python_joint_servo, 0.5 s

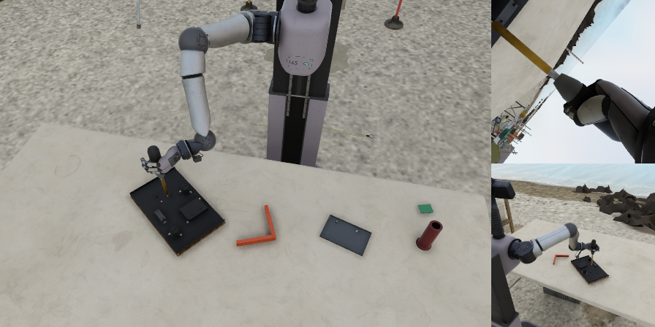R joints 111 34 19 90 28 77 -118, 568 -421 224, -1 -98 -21, 100 -1 1, 0, tips 13 36 101, 18 41 103, 4 38 102, -10 38 101. Torso joints 833. Base. Camera 1264 56 1125, -64 -14 -76, -20 98 -1
arm.servo_j([1.934, 0.600, 0.331, 1.563, 0.492, 1.338, -2.056])
arm.gripper.move(0.000)
arm.move_thumb(0.013, 0.036, 0.101)
arm.move_index(0.018, 0.041, 0.103)
arm.move_middle(0.004, 0.038, 0.102)
arm.move_ring(-0.010, 0.038, 0.101)
torso.move(0.833)
base.move(0.000, 0.000, 0.000)

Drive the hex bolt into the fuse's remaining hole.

arm.servo_j([1.793, 0.569, 0.339, 1.288, 0.495, 1.176, -2.071])
arm.move_thumb(0.017, 0.058, 0.091)
arm.move_index(0.016, 0.019, 0.089)
arm.move_middle(0.004, 0.036, 0.100)
arm.move_ring(-0.010, 0.037, 0.100)
